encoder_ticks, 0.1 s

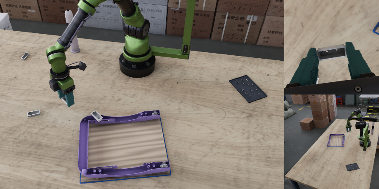R joints 18 26 -19 110 -2 53 -21, 326 -222 67, 1 0 -100, 61 80 0, 49. Camera 1114 230 961, -69 -13 -71, -18 98 0
2253,2344,1827,3305,2024,2646,1812,49

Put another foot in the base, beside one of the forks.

2162,2281,1796,3331,1989,2694,1968,39
